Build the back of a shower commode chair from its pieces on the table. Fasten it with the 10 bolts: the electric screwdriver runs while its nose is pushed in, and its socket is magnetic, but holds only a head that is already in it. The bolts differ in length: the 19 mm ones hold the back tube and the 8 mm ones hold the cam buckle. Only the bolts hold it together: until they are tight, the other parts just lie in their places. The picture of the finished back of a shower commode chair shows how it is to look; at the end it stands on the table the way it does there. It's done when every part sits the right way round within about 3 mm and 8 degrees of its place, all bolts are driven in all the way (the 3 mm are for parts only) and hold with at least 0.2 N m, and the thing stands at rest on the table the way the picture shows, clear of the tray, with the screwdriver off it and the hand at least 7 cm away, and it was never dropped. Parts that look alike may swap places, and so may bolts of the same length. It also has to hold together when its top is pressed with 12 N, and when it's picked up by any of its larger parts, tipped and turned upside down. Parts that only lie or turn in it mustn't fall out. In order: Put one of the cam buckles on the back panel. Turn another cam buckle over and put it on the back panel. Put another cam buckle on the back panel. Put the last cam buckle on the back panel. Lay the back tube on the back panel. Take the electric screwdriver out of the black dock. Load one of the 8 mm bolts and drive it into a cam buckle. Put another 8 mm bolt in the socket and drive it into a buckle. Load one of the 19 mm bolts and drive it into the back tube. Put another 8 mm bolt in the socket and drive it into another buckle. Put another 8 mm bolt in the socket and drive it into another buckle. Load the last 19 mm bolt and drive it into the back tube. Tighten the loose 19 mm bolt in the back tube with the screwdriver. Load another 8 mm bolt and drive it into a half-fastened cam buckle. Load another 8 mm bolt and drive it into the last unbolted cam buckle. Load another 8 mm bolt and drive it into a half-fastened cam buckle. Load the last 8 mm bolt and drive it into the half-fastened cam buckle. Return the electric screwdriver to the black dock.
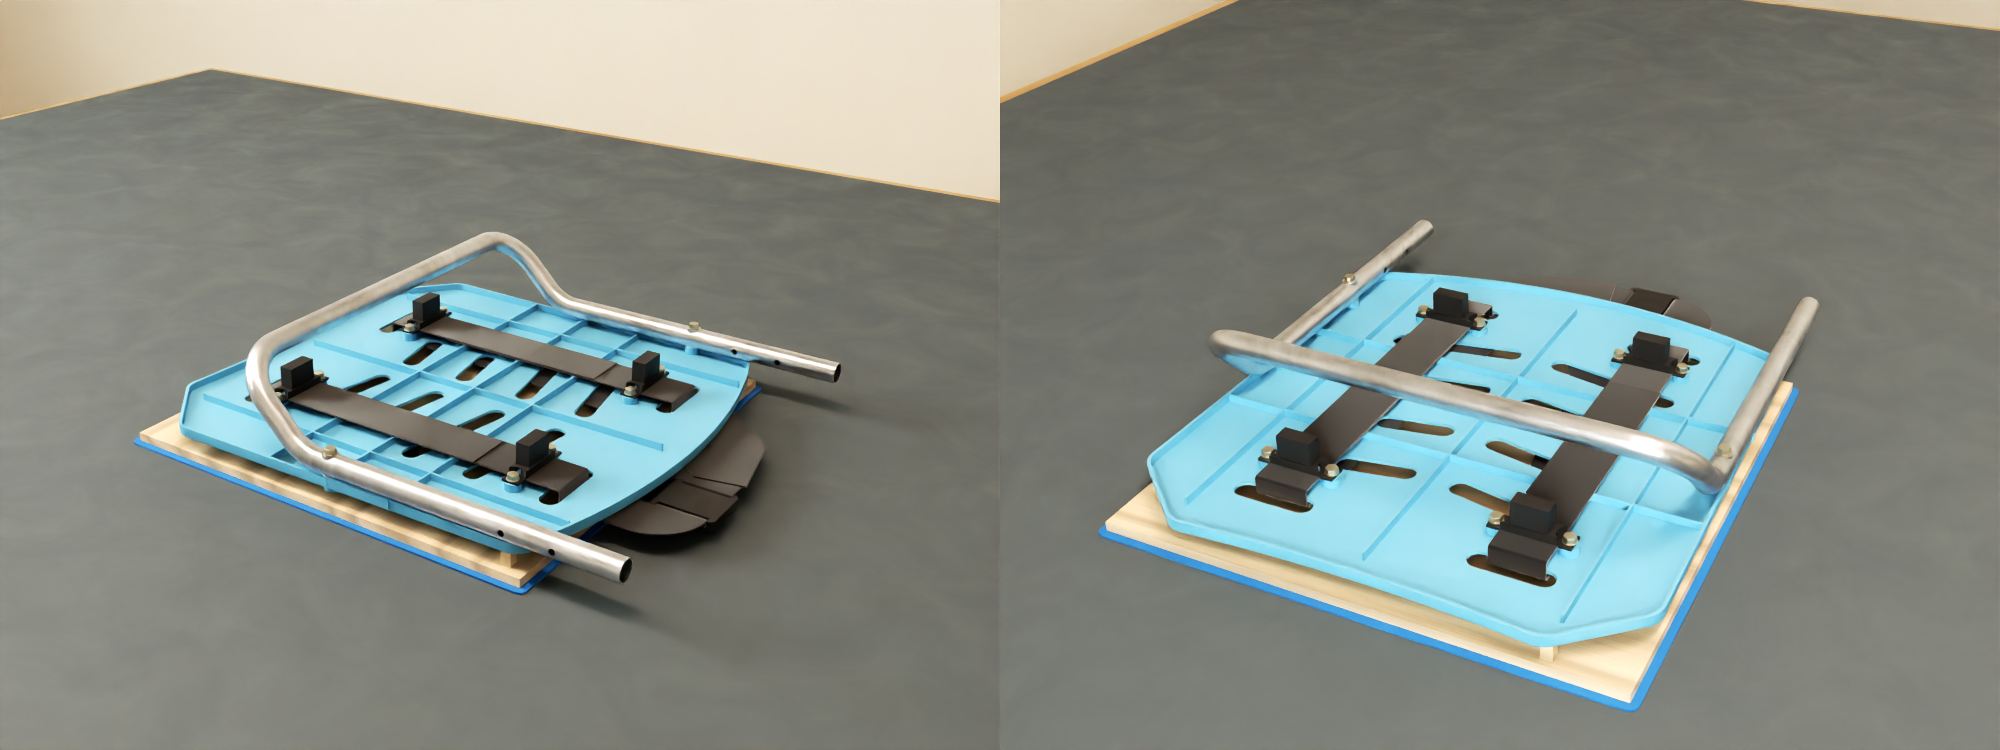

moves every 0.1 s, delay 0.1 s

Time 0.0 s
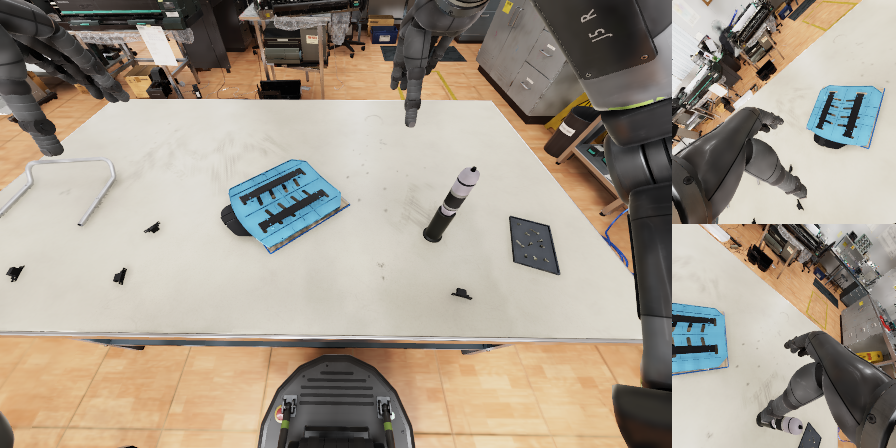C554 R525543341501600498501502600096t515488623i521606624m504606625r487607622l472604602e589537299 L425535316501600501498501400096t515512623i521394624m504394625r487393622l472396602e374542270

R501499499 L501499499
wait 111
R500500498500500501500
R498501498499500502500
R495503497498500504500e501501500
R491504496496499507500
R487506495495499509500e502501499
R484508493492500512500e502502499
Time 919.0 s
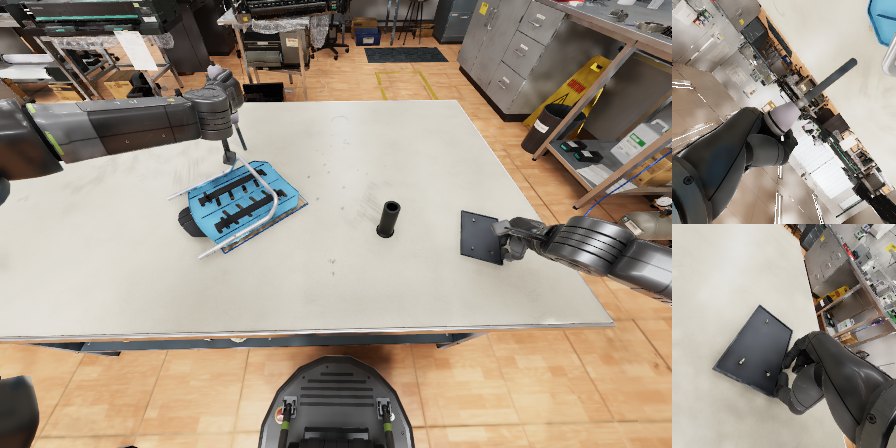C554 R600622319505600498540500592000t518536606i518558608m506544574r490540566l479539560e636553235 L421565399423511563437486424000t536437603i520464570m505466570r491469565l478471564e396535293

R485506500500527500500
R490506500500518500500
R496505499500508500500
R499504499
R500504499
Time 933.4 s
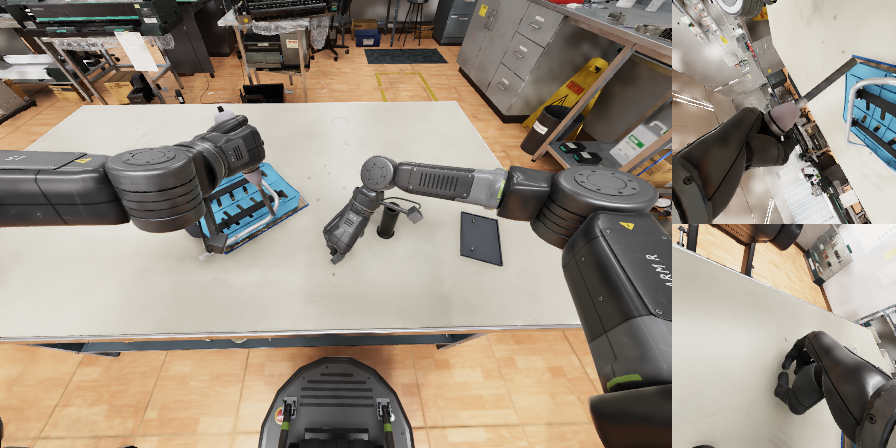C554 R504626321490599511438502422000t517536607i518558608m506544568r490542560l478541554e586560301 L450564343448534578415493447000t536437603i520464570m506466570r491469566l479471564e381531276

Rm500499504r500499505l501498503
R500498500m500499504r500500502l501498503
R496492503r500500502l501499503
R492486506m500501502e491492505 Lm499488489
R488485509l500500501 Lr498488488e501497500
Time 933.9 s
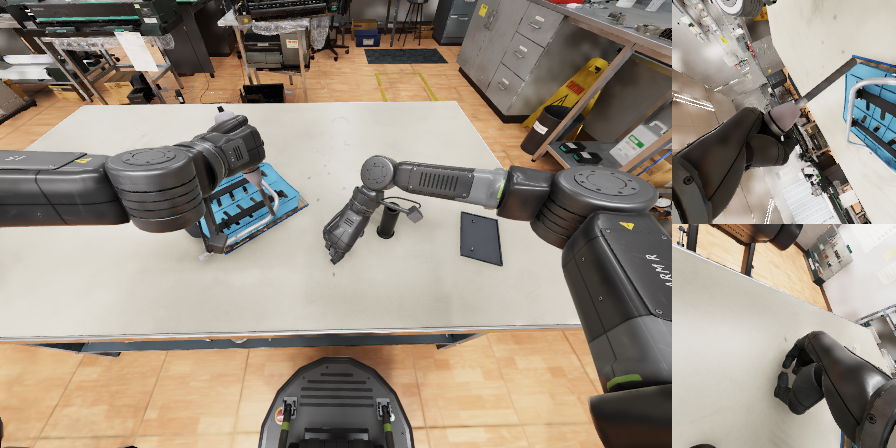C554 R503625322490599511438502422000t518536607i518559608m506542573r490541566l479539559e585559302 L450564343448534578415493447000t536437603i520464570m506466570r491469566l479471564e381531276

R488489509 Ll499489484
R492494506
hold
R500499500
hold
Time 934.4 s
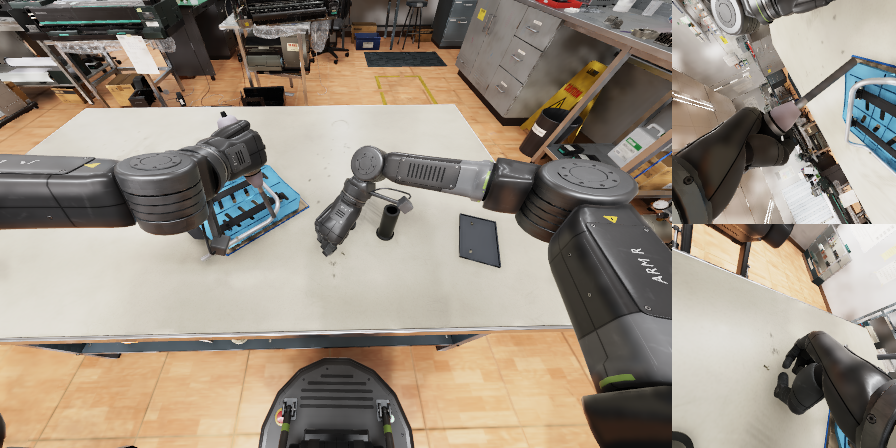C553 R500623326490599510438502422000t518536607i518559608m506543574r490541566l479539560e581559304 L450566344448534578415492447000t536437603i520464570m505466570r491469565l478471564e381531277

hold
hold
hold
Lm500488489
hold
hold
hold
hold
hold
hold
hold
R501499499
hold
Li501490485
hold
hold
hold
hold
hold
hold
hold
hold
Lr499487488
hold
hold
hold
hold
hold
Lm500488488
hold
hold
hold
hold
hold
hold
hold
hold
hold
Lm500488489
hold
hold
hold
hold
hold
hold
Lr498488487
hold
hold
Ll500488484
hold
hold
hold
hold
Lr498487488
hold
hold
Lr499487488
hold
Lm499488489
hold
Ll499489484
hold
hold
hold
hold
hold
Lm500488489
hold
hold
hold
hold
hold
Lr498487488
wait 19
Li502490485
hold
Lr499487489
hold
hold
hold
hold
hold
hold
hold
hold
hold
Li501490485r498488488
hold
hold
hold
hold
hold
hold
hold
hold
hold
hold
hold
hold
hold
hold
hold
hold
hold
Lm500489488
hold
hold
hold
hold
Lr499487488
Lm500488489
hold
Li501490486
hold
hold
R503500497499501499500
R507503494497501498500
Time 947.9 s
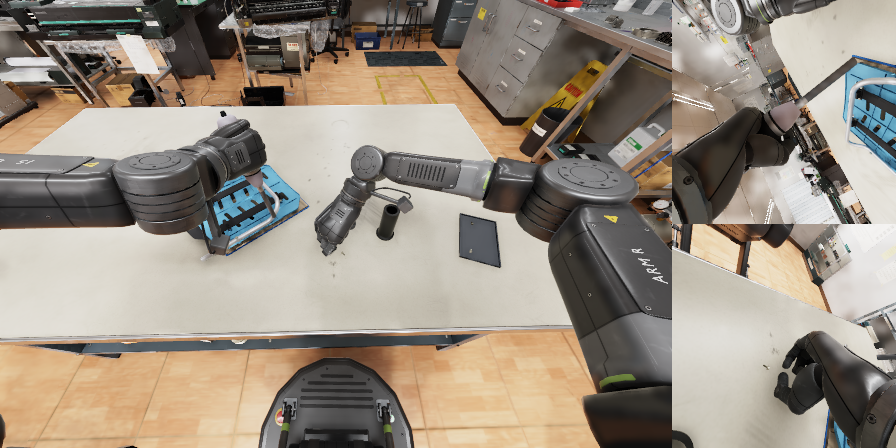C553 R499623326490599511438502422000t518536607i518559608m506543574r490541566l479539560e581559304 L450565344448534578415493447000t536437603i520464570m506466570r491469565l478471564e381531277

R511506491495501497500
R512507489494501497500
R510507491495501497500
R506506494
R503505497 Li501490485
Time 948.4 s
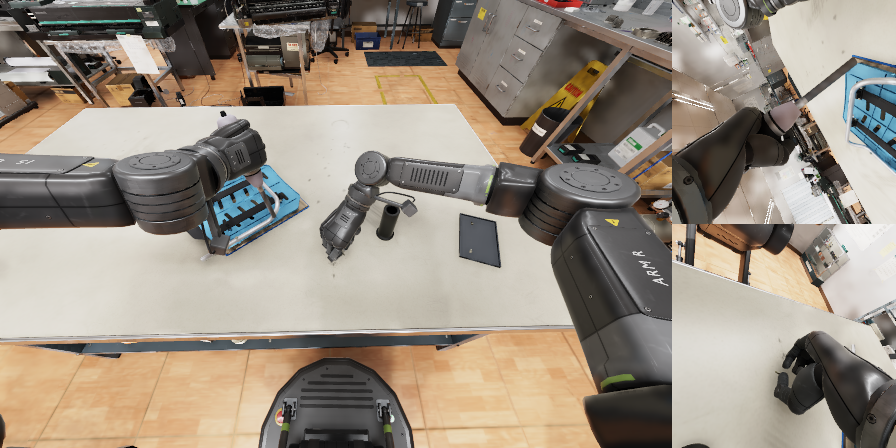C553 R503626322494600504436499423000t518536607i518559608m506543574r490541566l479539560e582560303 L450565344448534578415493447000t536437603i520464570m506466570r491469565l478471564e381531277

R501504499
R500503500
R500503500
hold
R501500499 Lm499488489
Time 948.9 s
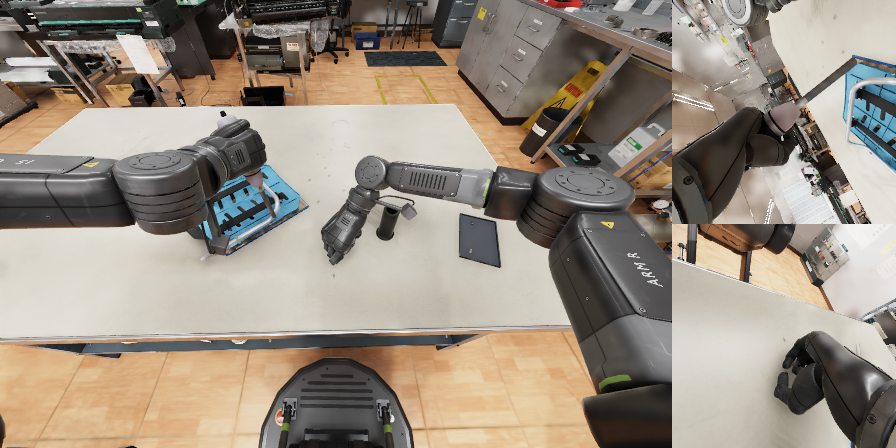C553 R504629322495600503436499423000t518536606i518558608m506543574r490541566l479539560e582562303 L450565344448534578415493447000t536437603i520464570m506466570r491469565l478471564e381531277

R501500499
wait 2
Ll500488483
Rt500499500
Lr498488487
hold
Rt500502500i500497500
Rt500504500i500495500
hold
Ri500496500
Rt500503500i500496500 Lm500488489r498487488
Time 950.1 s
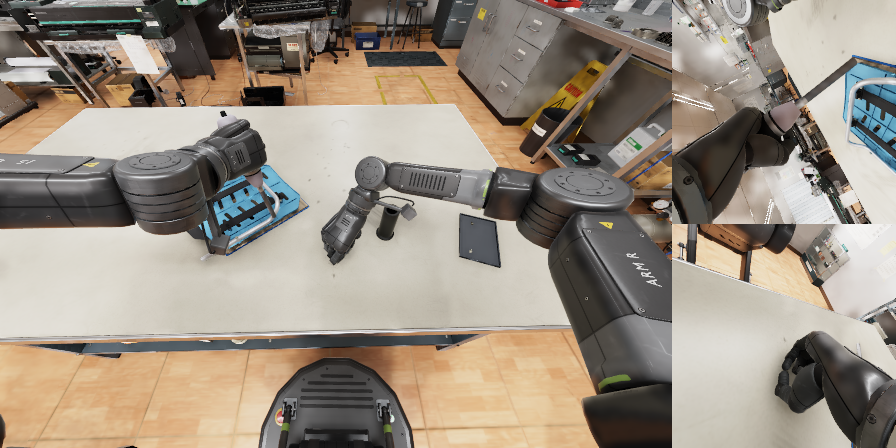C553 R504629322495600503436499423000t517539606i519554607m506543574r490541566l479539560e582562303 L450565344448534578415493447000t536437603i520464570m505466570r491470565l479471564e381531277

R501498499t500503500
R501496499t500499500i500499500
R501494499t501501498i501498498m500500498r500500498l500500498
R501492499t501502497i501497497m500500497r500500497l501500497 Ll499489484
Rt500504498i500496498m500500497
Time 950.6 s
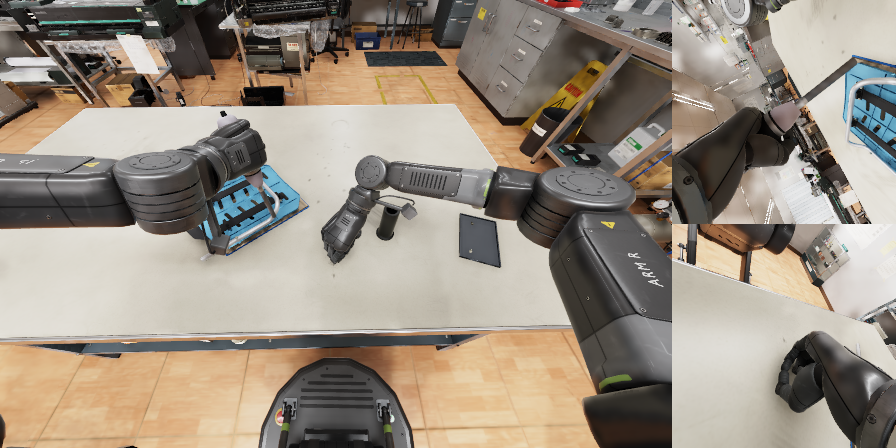C553 R504627321495600503436499423000t518540606i519553607m506543573r490541565l478539559e583561303 L450565344448534578415493447000t536437603i520464570m505466570r491470565l479471564e381531277

Rm500500497r500500497l501501497
Rm500500497r500500497 Lr499487488
Ri501497498m500500497l500500498
Rm500500497r500501497l500500498
Rm500500497
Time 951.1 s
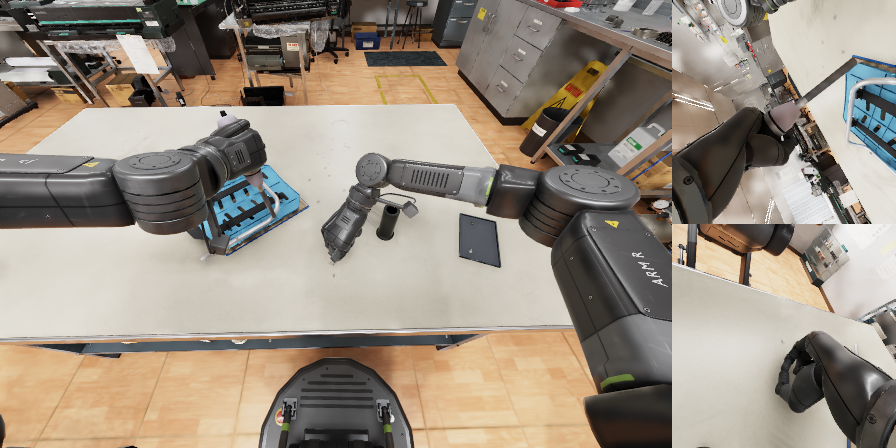C553 R504626321495600503436499423000t518540606i519553608m507543568r490540561l479540555e583561303 L450565344448534578415493447000t536437603i520464570m505466570r491469565l478471564e381531277

Rm500501498r500501498l500501498
Rm500501498r500501498
Rl500501499
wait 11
Lm500489488
hold
hold
L501498500
R500496499501500501500 L504498507500502498500
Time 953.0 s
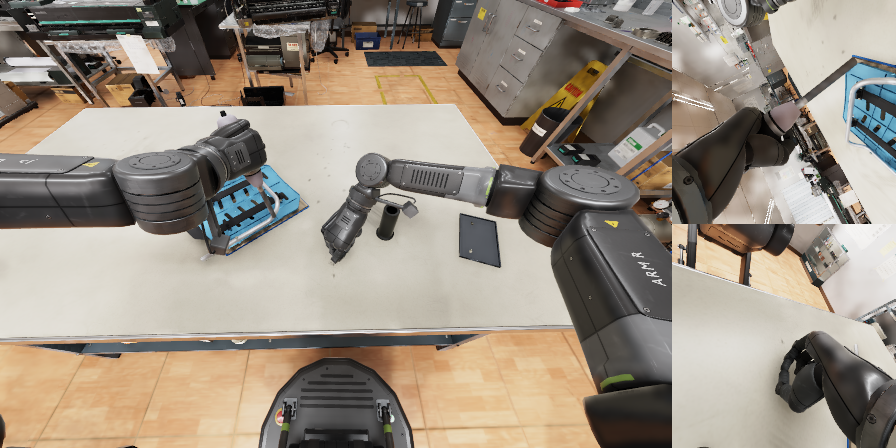C553 R504626321495600503436499423000t518540606i519553608m507544564r490542557l478541552e583561303 L450565344448534578415493447000t536437603i520464570m506466570r491469565l478471564e381531277

R501493499502500502500 L509497515500505497500l500488484
R502490499506500506500e514494495 L516496525499508495500m500488489
R503487499509500511500t501503499 L522495530499511493500
R504486498513500515500 L529497527499515491500
R504485497515500517500 L535501520500517490500r498487488
